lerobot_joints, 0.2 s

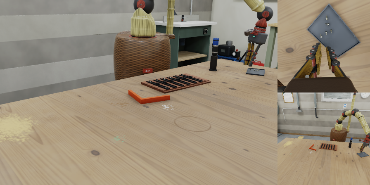R joints -62 41 23 70 0 55 -40, 334 581 54, -7 -14 -99, 97 21 -10, 15. Torso joints 192. Base. Camera 1772 -334 389, -93 17 -32, 17 98 2
{"j1.pos": -62.4, "j2.pos": 41.3, "j3.pos": 23.0, "j4.pos": 69.7, "j5.pos": -0.5, "j6.pos": 54.9, "j7.pos": -40.4, "grip.pos": 11, "t1.pos": 192.1, "forward.pos": 0.0, "left.pos": 0.0, "turn_left.pos": 0.0}

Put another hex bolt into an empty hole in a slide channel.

{"j1.pos": -63.8, "j2.pos": 43.5, "j3.pos": 22.3, "j4.pos": 67.5, "j5.pos": 0.1, "j6.pos": 55.2, "j7.pos": -39.3, "grip.pos": 11, "t1.pos": 192.1, "forward.pos": 0.0, "left.pos": 0.0, "turn_left.pos": 0.0}
